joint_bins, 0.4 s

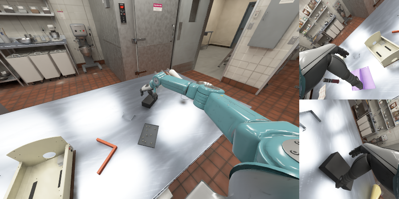R joints 81 43 -70 57 71 -47 -20, 706 -382 80, 13 -25 -96, 88 47 0, 96, tips 15 -11 123, 21 104 125, 4 104 125. L joints 18 80 51 123 94 -111 28, 346 433 377, 0 0 -100, -100 0 0, 96, tips 15 12 123, 21 -106 124, 4 -106 125. Torso joints 231. Base. Head -33 38. Camera 172 -47 538, 66 -43 -61, -55 -84 0

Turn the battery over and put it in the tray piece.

122 121 125 109 140 141 110 255 128 128 128 128 128 128 128 128 128 128 128 128 128 128 128 128 255 128 128 128 128 128 128 128 128 128 128 128 128 128 128 128
